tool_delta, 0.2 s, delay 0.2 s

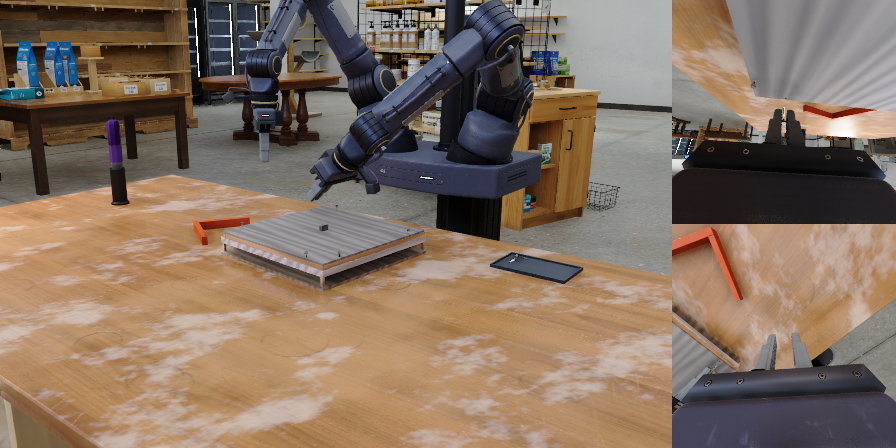R -180 284 1622, -2 100 -2, -18 2 98, 21. L -49 343 1457, -54 70 48, -66 0 -75, 6. Base. Camera 431, 0 27 96, 100 0 0

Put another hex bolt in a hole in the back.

R500500500 L506500506500500500494 B500500500
